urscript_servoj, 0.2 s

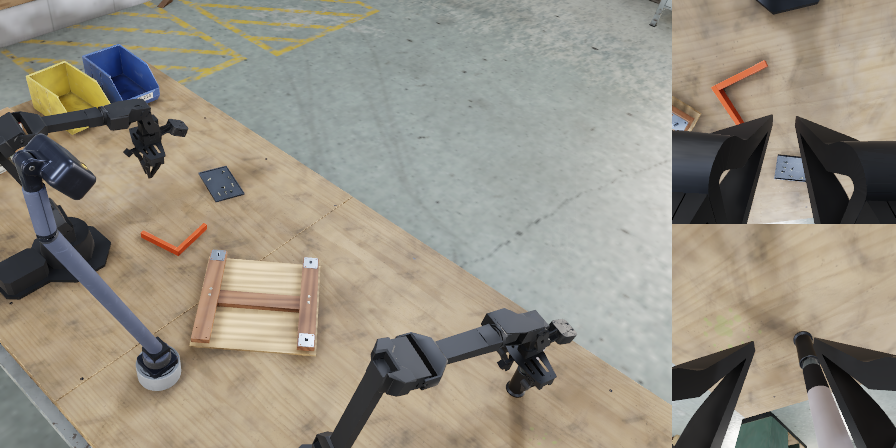R joints -22 14 83 0 75 1, 483 -645 167, 13 -6 -99, 40 92 0, 54. L joints 12 -20 117 0 82 -3, 307 419 187, 0 1 -100, 25 97 1, 21. Camera -453 -778 1339, 59 43 -69, 66 -74 10
servoj([-0.3897, 0.2414, 1.4511, -0.0067, 1.3013, 0.0193]) # right
rq_move(48) # right
servoj([0.2066, -0.3451, 2.0487, -0.0061, 1.4374, -0.0448]) # left
rq_move(176) # left

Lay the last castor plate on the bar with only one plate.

servoj([-0.4863, 0.2014, 1.5280, -0.0063, 1.2836, 0.0189]) # right
rq_move(177) # left
